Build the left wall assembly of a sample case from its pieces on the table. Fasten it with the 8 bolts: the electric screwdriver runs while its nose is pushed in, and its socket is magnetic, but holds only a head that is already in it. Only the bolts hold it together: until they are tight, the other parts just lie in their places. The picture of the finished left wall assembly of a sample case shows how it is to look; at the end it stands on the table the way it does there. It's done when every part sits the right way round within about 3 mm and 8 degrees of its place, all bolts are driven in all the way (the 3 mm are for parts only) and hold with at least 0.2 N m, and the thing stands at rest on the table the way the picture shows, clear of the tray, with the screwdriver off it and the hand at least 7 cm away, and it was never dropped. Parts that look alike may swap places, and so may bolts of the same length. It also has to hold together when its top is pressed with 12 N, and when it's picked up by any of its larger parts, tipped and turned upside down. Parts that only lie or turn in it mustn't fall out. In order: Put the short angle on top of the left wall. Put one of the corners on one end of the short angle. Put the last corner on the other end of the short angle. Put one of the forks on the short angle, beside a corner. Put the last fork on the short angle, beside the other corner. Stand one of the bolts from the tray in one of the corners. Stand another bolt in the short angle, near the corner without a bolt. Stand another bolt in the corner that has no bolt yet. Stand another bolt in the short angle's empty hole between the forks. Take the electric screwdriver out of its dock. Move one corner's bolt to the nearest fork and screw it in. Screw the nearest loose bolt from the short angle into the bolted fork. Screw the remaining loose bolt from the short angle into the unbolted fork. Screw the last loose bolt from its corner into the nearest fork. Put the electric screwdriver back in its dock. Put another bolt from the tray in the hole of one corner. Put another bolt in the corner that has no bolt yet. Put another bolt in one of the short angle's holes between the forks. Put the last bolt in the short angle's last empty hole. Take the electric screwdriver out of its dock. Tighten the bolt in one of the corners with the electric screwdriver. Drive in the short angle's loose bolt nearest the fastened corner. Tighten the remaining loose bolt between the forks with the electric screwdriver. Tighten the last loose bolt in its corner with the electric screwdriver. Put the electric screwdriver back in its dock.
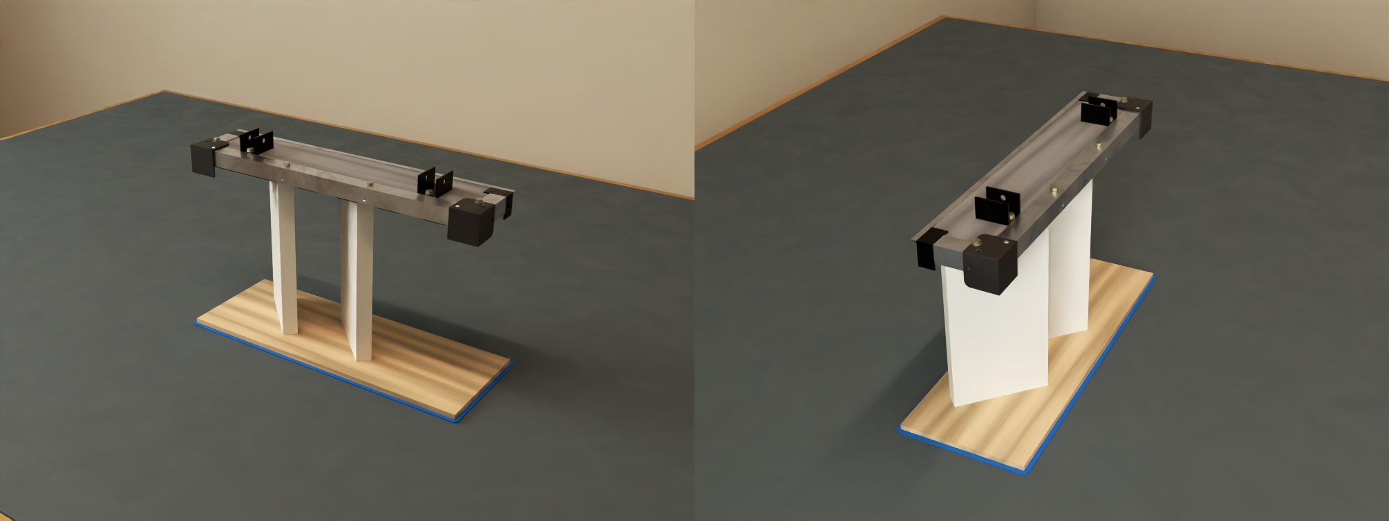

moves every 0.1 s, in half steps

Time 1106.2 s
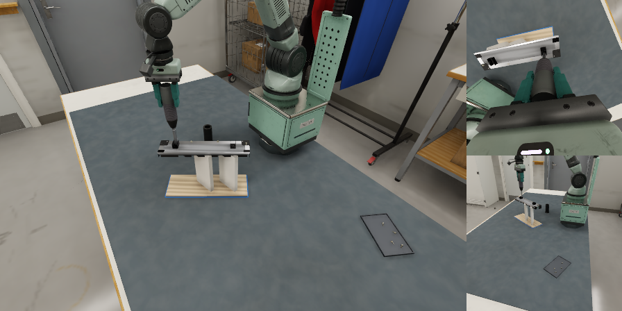C540 R452595422501600500400501500037e515505463

hold
hold
hold
hold
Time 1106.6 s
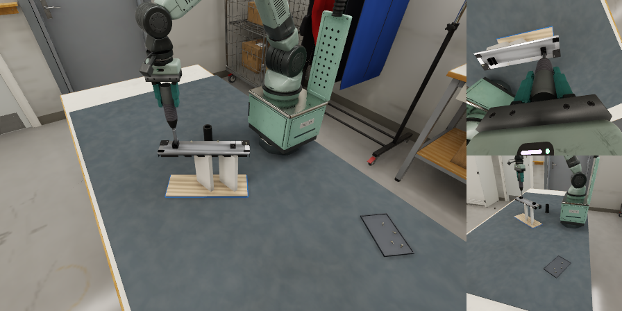C540 R452595422501600500400501500037e515505463

hold
hold
hold
hold
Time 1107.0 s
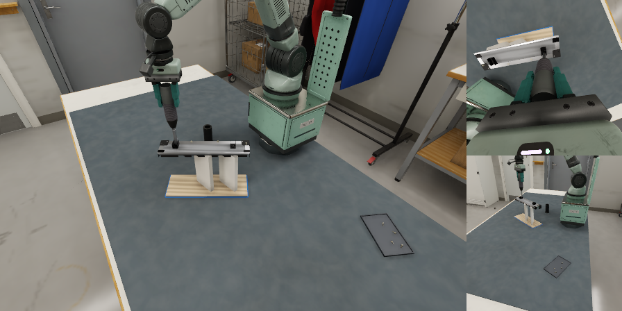C540 R452595422501600500400501500037e515505463

hold
hold
hold
hold
